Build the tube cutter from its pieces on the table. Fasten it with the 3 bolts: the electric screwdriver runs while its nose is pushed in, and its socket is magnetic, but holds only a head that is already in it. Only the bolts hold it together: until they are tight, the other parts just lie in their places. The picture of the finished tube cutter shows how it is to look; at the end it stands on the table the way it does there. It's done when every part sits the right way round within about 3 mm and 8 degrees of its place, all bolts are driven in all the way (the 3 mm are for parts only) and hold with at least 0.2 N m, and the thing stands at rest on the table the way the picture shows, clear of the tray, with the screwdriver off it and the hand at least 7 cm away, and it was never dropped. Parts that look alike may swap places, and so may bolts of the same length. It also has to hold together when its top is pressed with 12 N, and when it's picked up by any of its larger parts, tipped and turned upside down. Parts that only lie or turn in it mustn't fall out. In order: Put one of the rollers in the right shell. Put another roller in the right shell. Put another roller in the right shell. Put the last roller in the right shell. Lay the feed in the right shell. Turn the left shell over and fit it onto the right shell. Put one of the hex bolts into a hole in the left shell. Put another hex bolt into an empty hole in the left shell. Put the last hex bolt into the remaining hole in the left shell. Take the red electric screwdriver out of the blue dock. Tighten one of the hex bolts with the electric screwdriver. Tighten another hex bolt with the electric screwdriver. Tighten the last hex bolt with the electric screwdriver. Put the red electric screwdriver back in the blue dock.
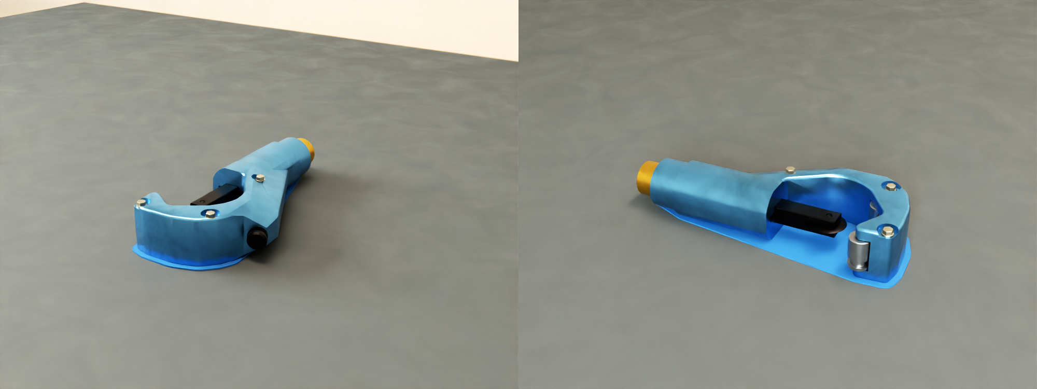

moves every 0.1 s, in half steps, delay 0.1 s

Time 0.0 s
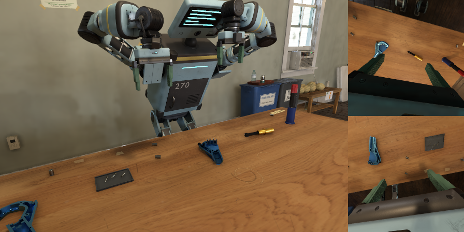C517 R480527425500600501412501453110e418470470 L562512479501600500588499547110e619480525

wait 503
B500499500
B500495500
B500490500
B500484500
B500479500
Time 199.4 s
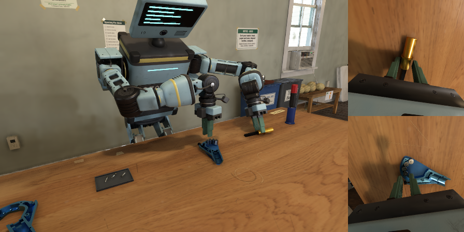C517 R531582444500600501557501418018e455539434 L598592469516593466515464408033e611527561

L484500496522498504500
L480500495529498507500
L478500494533496506500
L478500496531496506500
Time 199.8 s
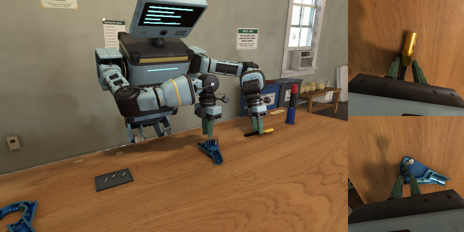C517 R531582444500600501557501418018e455539434 L595592469513597481517479404033e611528552

L482500497524498506500
L489500499518498503500
L494500500511498501500
hold
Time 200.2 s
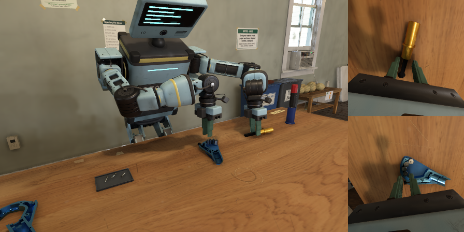C517 R531582444500600501557501418018e455539434 L592593468510600499520497402033e608528541

L500500500502500499500
hold
hold
hold
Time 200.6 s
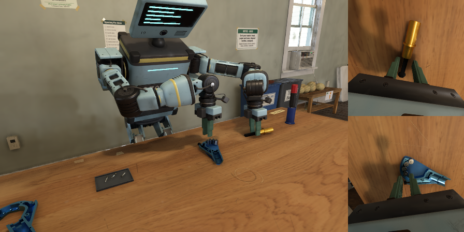C517 R531582444500600501557501418018e455539434 L591593468509600502520500402033e608528540

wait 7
L500500500500500500467
hold
hold
hold
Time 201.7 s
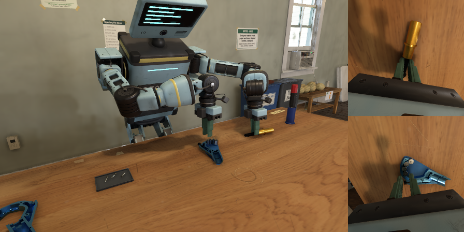C517 R531582444500600501557501418018e455539434 L591593468510600502520500402011e608528540

hold
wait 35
R497500497500500500528
R487500491500504500500 L500494500
R472500483500510500500 L499486498
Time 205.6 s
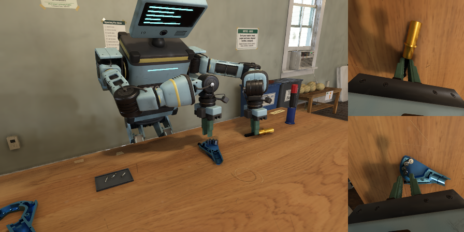C517 R530582444500600501556501417026e455539434 L591593468510600502520500402011e608528540

R457498472500516500500 L499478496500502500500
R441496460501522502500e443496472 L494470493500506500500
R424496450501530502500e424482465 L484464486500518500500e500480484
R414496443500534500500 L470464475502532501500
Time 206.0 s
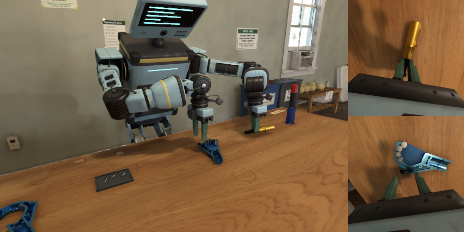C517 R520582437499600501544501410046e446540430 L590588467509600501517500401011e608527540

R413494441500532500500 L458468462505546503500
R416498442501532502500e415496484 L451476455505556503500
R415498440501534502500 L448478452503558503500
R413498439500534500500 L443482451503560503500
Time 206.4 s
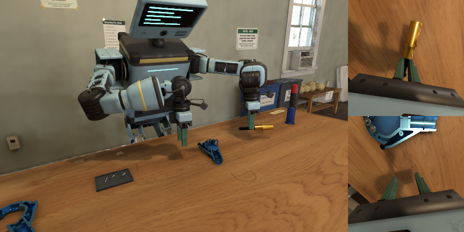C517 R503581426499600501523501403046e427538424 L582582460507600501486502401011e606524531

R413502439500534500500 L440486448503562503500
R414504443500534500500 L442490447501564504500
R416502444501532502500 L448494452501562504500
R418500444501532502500 L449496456501562504500
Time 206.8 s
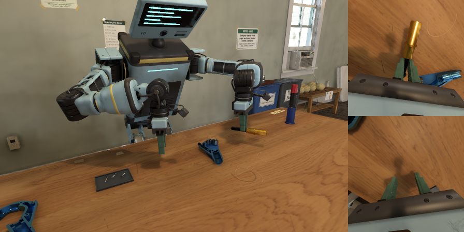C517 R482581411500600501495501400046e409537424 L568579447504600501438503422011e599523518

R418500442500534500500e432484510 L446500453501562504500
R413498441500534500500 L442506447501564502500
R413498441500534500500 L439510444501566502500
R416500442500534500500 L440512448499564504500
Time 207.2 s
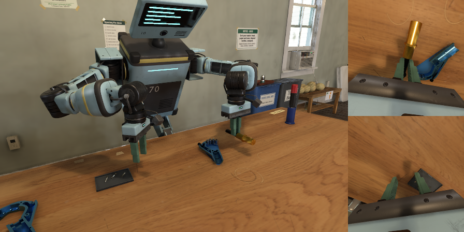C517 R464581399500600501470501405046e394535426 L556580437502600501409502459011e591523507

R416498442498534501500 L447512457499556504500
R418496442498532501500 L458512468499544502500
R419496439500532500500 L471508477498532501500
R417498438501534502500 L483506484498520501500
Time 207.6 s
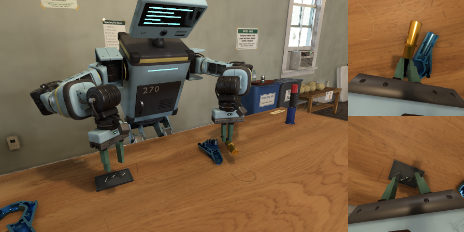C517 R446580386500600501447501415046e384533430 L546583428500600501400500496011e581525498

R416500444501534502500e474484509 L494502491498510501500
R413500447500536500500 Le499494498
R415498447498534501500
R414498445498532501500 L500496500
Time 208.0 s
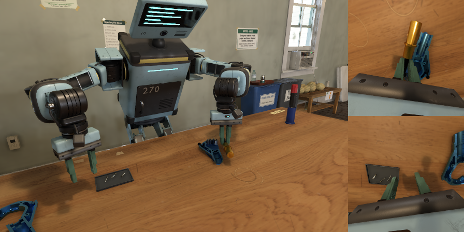C517 R428580374500600502427501432046e378530432 L544584427500600500400500503011e578525496

R414500443500532500500
R417498440500532500500
R428496447498528501500
R438492457498524501500
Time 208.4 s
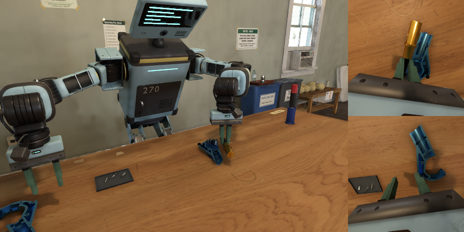C517 R409580361501600502413502451046e378528432 L544584427500600500400500503011e579524496

R459494470499516502500
R474498482499510502500
R487500491
R497500497500502500500
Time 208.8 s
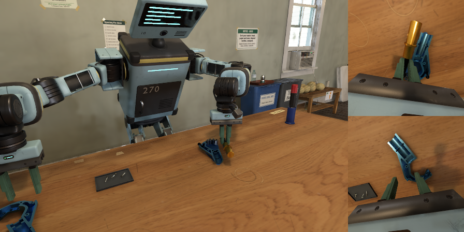C517 R401579356500600501408501461046e381527430 L544584427500600500400500503011e579524496

hold
hold
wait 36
L498498501
L494500500
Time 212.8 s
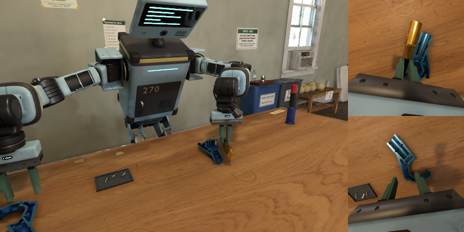C517 R401579355500600501408501461046e381527430 L544584427500600500400500503011e579524496

L485500500
L477502500
L471502500
L466504499
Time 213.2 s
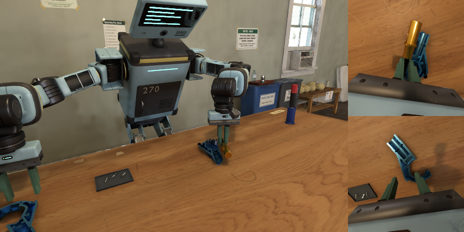C517 R401579355500600501408501461046e381527430 L541584427500600500400500503011e577525495

L470506498498500501500
L479510499
L487510499
L494510500
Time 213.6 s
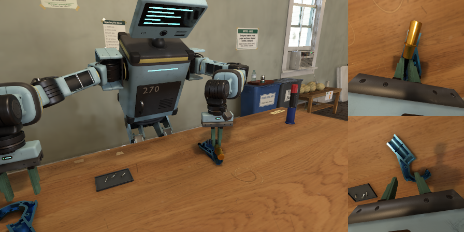C517 R401579355500600501408501461046e381527430 L536586427499600499400499503011e575526493

L499506498
L500504500
hold
hold
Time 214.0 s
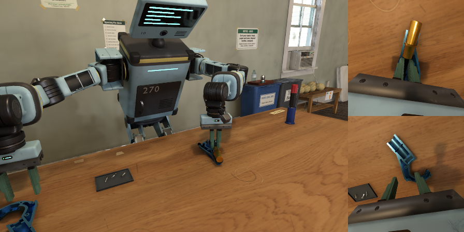C517 R401579355500600501408501461046e381527430 L535588426499600499400499503011e574527493

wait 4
L500500500
L502502499
L502504499
L500502500
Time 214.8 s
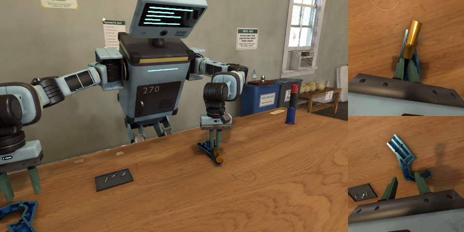C517 R401579355500600501408501461046e381527430 L535588426499600499400499503011e574527493

L498502501
L501502502
L501504502
hold
